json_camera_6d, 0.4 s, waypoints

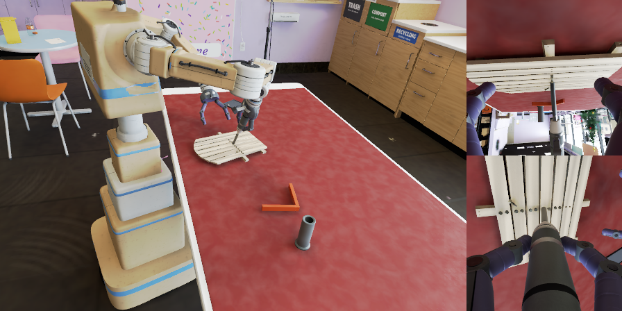R 38 -127 1299, -25 52 82, -43 -82 39, 25, tips 0 -19 145, 0 23 146. L -81 -172 1478, 29 95 -11, 88 -22 41, 109, tips 0 63 146, 0 -62 147. Base. Camera 758, 6 -83 -56
{"right": {"position": [0.038, -0.127, 1.299], "rotation": [-0.868, 0.251, -0.428, -0.428, -0.816, 0.389], "gripper": 0.025, "thumb": [0.000, -0.019, 0.145], "index": [0.000, 0.023, 0.146]}, "left": {"position": [-0.081, -0.172, 1.478], "rotation": [-0.364, 0.222, 0.904, 0.884, -0.223, 0.411], "gripper": 0.109, "thumb": [0.000, 0.063, 0.146], "index": [0.000, -0.062, 0.147]}, "base": [0.000, 0.000, 0.000]}

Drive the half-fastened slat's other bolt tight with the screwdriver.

{"right": {"position": [0.036, -0.140, 1.294], "rotation": [-0.867, 0.253, -0.430, -0.436, -0.804, 0.405], "gripper": 0.010, "thumb": [0.000, 0.006, 0.133], "index": [0.000, -0.015, 0.127]}, "left": {"position": [-0.081, -0.172, 1.478], "rotation": [-0.364, 0.222, 0.904, 0.884, -0.223, 0.411], "gripper": 0.109, "thumb": [0.000, 0.063, 0.146], "index": [0.000, -0.063, 0.147]}, "base": [0.000, 0.000, 0.000]}
